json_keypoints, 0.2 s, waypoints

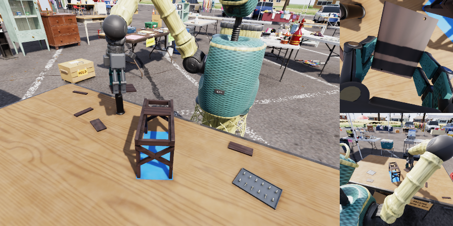R 682 -353 235, 3 -6 -100, 63 77 -3, 73. Base. Camera 1244 162 564, -77 -36 -53, -45 89 5
{"arm": {"points": [678.5, -345.3, 355.0, 652.0, -388.6, 236.6, 711.1, -316.5, 233.8]}, "base": [0.0, 0.0, 0.000]}

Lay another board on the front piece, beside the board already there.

{"arm": {"points": [670.2, -290.6, 359.8, 641.2, -324.3, 240.8, 705.5, -270.8, 239.3]}}
